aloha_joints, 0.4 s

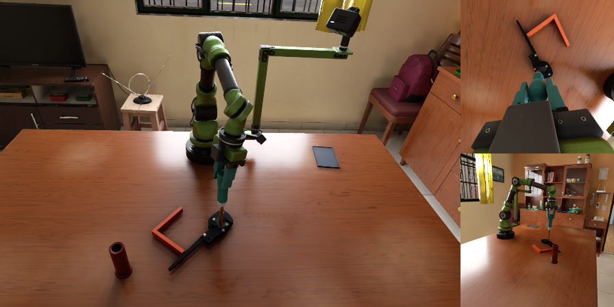R joints -9 16 4 89 -36 86 51, 426 58 235, 8 -15 -99, -86 -51 1, 37. Camera 1037 26 797, -79 7 -61, 4 100 5
[-0.160, 0.281, 0.071, 1.560, -0.625, 1.498, 0.886, 0.39]

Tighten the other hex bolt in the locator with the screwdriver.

[-0.158, 0.280, 0.072, 1.580, -0.612, 1.466, 0.900, 0.29]
